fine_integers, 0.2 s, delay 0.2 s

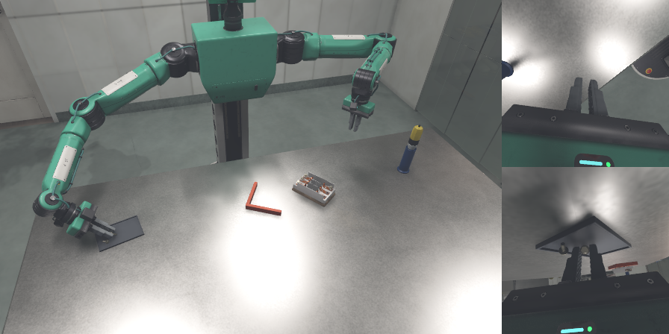R 621 -567 22, 18 71 -69, -97 25 1, 14. L 434 399 153, 0 0 -100, -81 -58 0, 11. Base. Camera 1457 -287 943, -74 19 -65, 25 97 -1
62058,-56665,2155,-14850,19152,6472,1362,43445,39949,15317,27886,-14380,-36,1073,0,0,0

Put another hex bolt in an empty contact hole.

62166,-53687,4820,-14244,20026,6917,911,43421,39957,15329,27880,-14376,-33,1073,-1,5,-1
